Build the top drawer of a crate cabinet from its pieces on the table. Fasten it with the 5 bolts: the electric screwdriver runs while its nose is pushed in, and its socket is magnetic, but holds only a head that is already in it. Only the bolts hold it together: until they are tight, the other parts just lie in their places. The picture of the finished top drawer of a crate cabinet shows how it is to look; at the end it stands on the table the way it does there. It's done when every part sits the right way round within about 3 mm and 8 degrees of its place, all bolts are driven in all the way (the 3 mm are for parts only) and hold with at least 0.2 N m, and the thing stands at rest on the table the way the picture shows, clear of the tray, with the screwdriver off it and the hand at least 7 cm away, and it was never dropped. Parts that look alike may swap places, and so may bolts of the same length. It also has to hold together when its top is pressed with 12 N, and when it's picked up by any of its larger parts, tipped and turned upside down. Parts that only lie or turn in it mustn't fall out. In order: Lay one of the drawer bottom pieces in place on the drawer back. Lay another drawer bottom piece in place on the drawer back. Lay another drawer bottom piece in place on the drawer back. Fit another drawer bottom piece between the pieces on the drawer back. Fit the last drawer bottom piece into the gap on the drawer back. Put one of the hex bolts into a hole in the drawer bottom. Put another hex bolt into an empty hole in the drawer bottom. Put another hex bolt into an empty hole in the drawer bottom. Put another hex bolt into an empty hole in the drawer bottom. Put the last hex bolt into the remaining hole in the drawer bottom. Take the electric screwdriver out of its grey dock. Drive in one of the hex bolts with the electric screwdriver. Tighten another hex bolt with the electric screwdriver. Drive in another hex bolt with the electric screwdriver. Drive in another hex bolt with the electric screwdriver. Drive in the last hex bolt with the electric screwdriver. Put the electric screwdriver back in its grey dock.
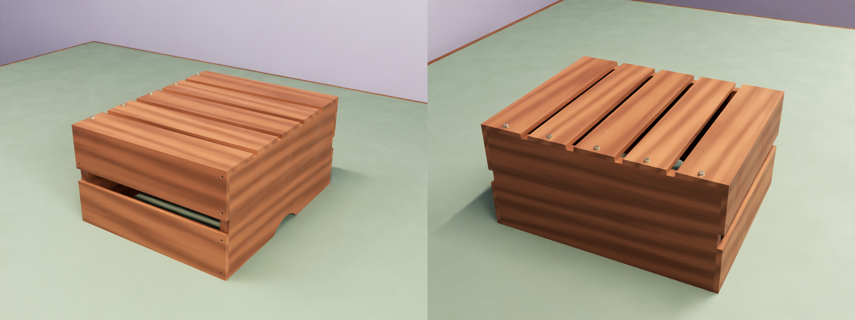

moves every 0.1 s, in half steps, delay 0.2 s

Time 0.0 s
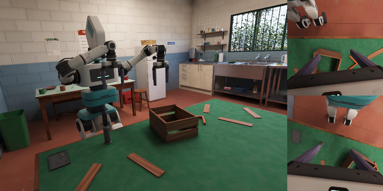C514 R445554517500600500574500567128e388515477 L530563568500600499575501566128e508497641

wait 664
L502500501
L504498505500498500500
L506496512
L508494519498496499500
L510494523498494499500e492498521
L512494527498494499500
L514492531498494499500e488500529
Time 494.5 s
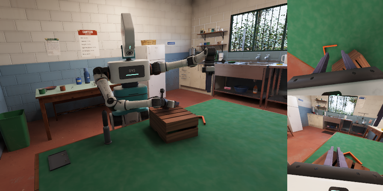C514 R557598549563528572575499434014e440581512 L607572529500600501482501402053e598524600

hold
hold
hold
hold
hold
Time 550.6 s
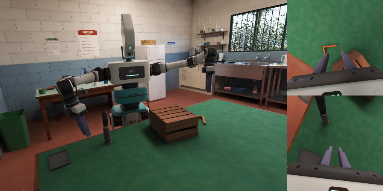C514 R418598434519598511576493436026e377539495 L607572528500600501482501402053e598525600

R405556487488496516500
R412564497487494518500
R421572506488494516500
R439578512492496514500
R460582513494498511500
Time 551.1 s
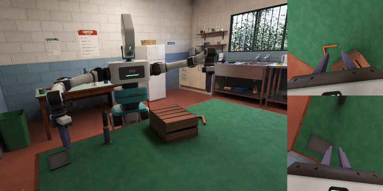C514 R393613431503600500580497440026e366543501 L607572528499600501482501402053e598525600

R483566510495500506500
R495544504
R500520500
R502508501
hold
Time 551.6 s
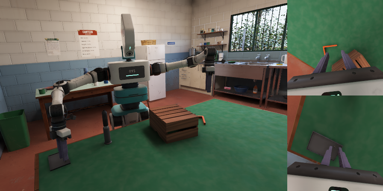C514 R385630433496600496581500441026e361548505 L607572529500600501482501402053e598525600

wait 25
R500500500500500500496
R500504500
R497508500500500500493
R497512500
R500514500
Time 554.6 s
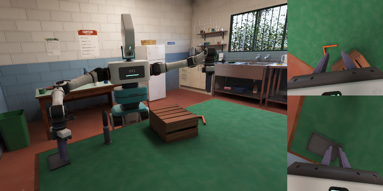C514 R385631433497600496581500441026e362549505 L607572529500600501482501402053e598525600

R502514501
R500512500
R500508500
R500506500500500500503
hold
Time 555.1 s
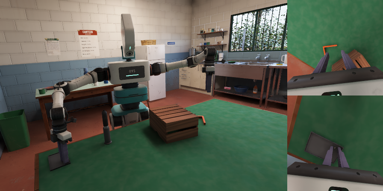C514 R385634434497600496581500441019e362550505 L607572529500600501482501402053e598525600

hold
R500502500500500500481
hold
hold
hold
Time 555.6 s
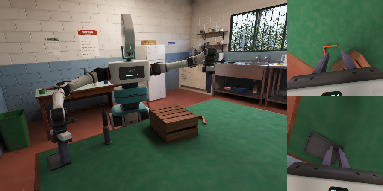C514 R385635434497600496581500441022e362550505 L607572529500600501482501402053e598525600

hold
hold
hold
R497500498
R495500496
R491500496
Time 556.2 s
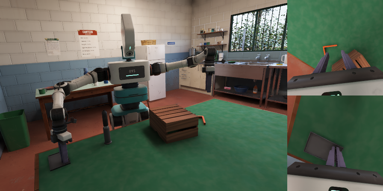C514 R385635434497600496581500441006e362550505 L607572529500600501482501402053e598525600

R489498494
R489498494
R490500493
R492500494
R494500498500500500514
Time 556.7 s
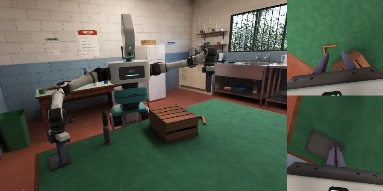C514 R383635432497600496581500441006e363550505 L607572529500600501482501402053e598525600

R497500500500500500507
hold
hold
R500498500500500500497
R502492501
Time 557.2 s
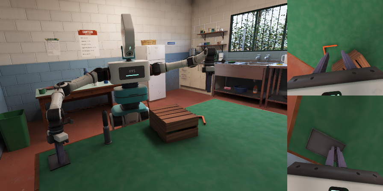C514 R382635432497600496581500441020e363550505 L607572529500600501482501402053e598525600

R504486505500500500513
R508486513
R512490517
R509496512
hold
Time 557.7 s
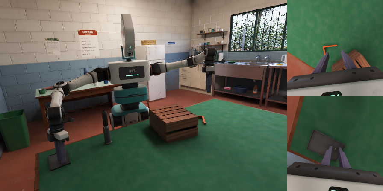C514 R383632433497600496581500441026e361549506 L607572528500600501482501402053e598525600

hold
hold
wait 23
R500500500500504500495
R501502498500510500500
R500506497500516500487
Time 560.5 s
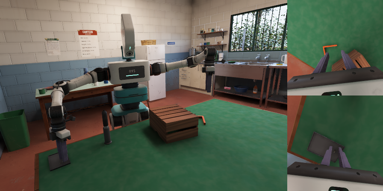C514 R384632435497600496581500441026e360549506 L607572529500600501482501402053e598525600

R498508496500518500500
R500510497500516500500
R501510498
R500510500
R500506500
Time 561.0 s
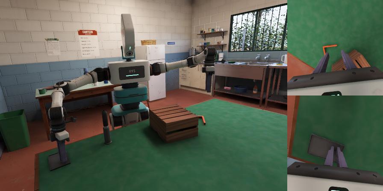C514 R384633434496600497572500431013e362550506 L607572528500600501482501402053e598525600

R500504500
hold
R501502498500500500487
hold
hold
hold
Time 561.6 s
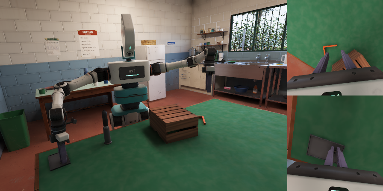C514 R383635434496600497572500430013e362550505 L607572529500600501482501402053e598525600

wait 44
R499498502
R497476500
R501448498
R511422506502500497500
R519406514508500493500
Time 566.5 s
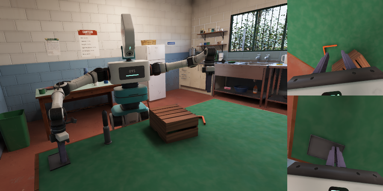C514 R383633434496600497572500430006e361550506 L607572528500600501482501402053e598525600

R530402523512500491500
R543406530512500491500
R552412534513500490500
R558418539513498490500
R566424542513498490500
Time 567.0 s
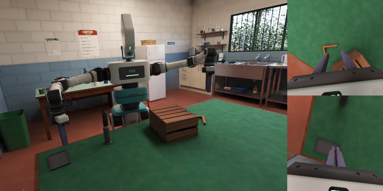C514 R390609438502600502572500430006e360542506 L607572528500600501482501402053e598525600

R572432544514500488500
R578436546514500488500
R581440546514498488500e521480486
R584446548514498488500 Le500500500
R586452549514500488500e525488484
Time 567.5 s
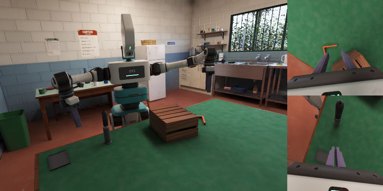C514 R408589450512598514572501431006e362538504 L607572528500600501482501402053e598525600

R587456550513500490500 Le500506497
R590454550513500490500e529488482
R589462551514498488500 Le498506499
R590462550512498487500e530490483
R589468551514500488500 Le500506497
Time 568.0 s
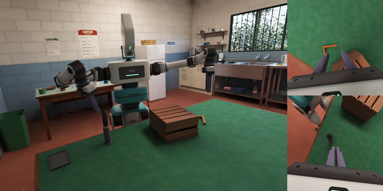C514 R429576462520595524573502431006e370535499 L607572529500600501482501402053e598524600

R592464551512500487500e535490484
R592472554514500488500 Le500508497
R593470552512500487500e539494484
R595478553512500487500
R596476552512500487500
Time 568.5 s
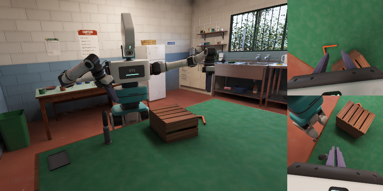C514 R457565478531588536574502432006e380533494 L607571528500600501482501402053e598524600

R596482552514498488500
R594482551512498487500
R594484551512500487500
R594486551512502487500
R596490552512500487500e555506494
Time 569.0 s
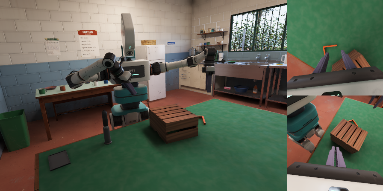C514 R483560492540579547575502434006e394534490 L607572528500600501482501402053e598524600

R598494553512500487500 Le498504499
R596498555512500487500e558516499
R595500553515500486500
R594502551514500485500
R596512549512502487500
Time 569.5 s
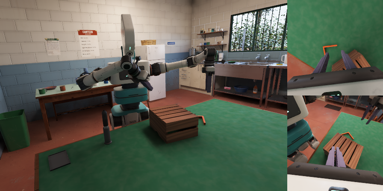C514 R509558507548568556575502434006e410538489 L607572529500600501482501402053e598524600

R594516548512502487500
R593520549514500485500
R591528548515500484500
R588536546514502485500
R582548541514502485500
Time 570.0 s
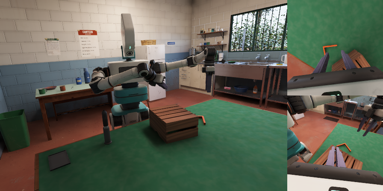C514 R535560521555554564576501435006e428545492 L607572529500600501482501402053e598524600

R576560539514500485500
R565574534514500485500
R552584527512502487500
R534590518511502488500
R518590509509502492500
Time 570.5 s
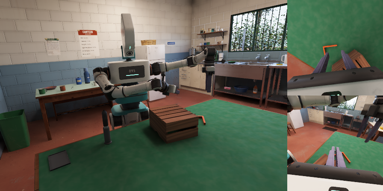C514 R557574533560536571576500435006e444560501 L607572529500600501482501402053e598524600

R508570503
R502544501
R500520500
hold
hold
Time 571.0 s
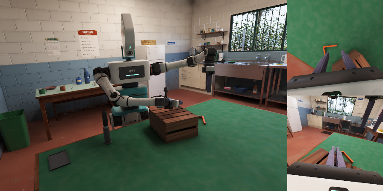C514 R562594536563527572575500434006e448572510 L607572528500600501482501402053e598524600

hold
hold
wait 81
R500502500
R500504500
R500506500
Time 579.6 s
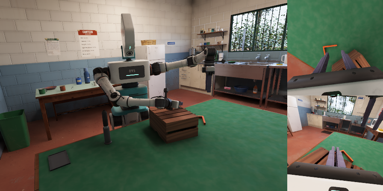C514 R562595536563528572575500434006e448572510 L607572529500600501482501402053e598524600

R501506498
R501504498
R500504500
R500504500
R500504500
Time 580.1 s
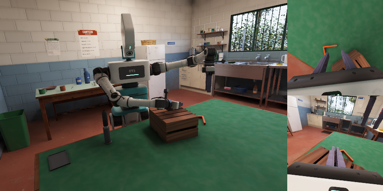C514 R562596536563528572575500434006e448572510 L607572529500600501482501402053e598524600

hold
R500502500
R500504500
R500504500
R500504500
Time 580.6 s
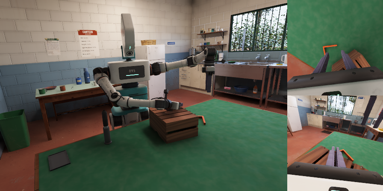C514 R562597536563528572575500434006e448573510 L607572529500600501482501402053e598524600

hold
hold
hold
hold
hold
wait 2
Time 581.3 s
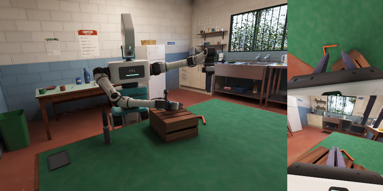C514 R562597536563527572575500434006e449573511 L607572529500600501482501402053e598524600

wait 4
R502504501
hold
R503502502
hold
hold
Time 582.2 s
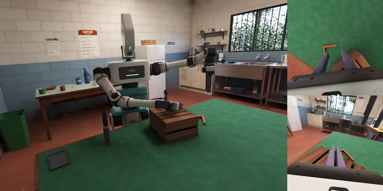C514 R562597536563528572575500434006e449573511 L607572529500600501482501402053e598524600

R502500501
hold
R500502500
R498502499
hold
hold
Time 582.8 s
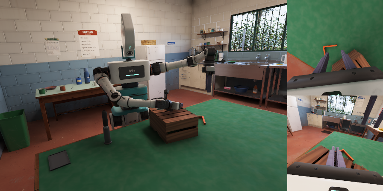C514 R562597536563528572575500434006e449573511 L607571528500600501482501402053e598524600

hold
hold
hold
hold
hold
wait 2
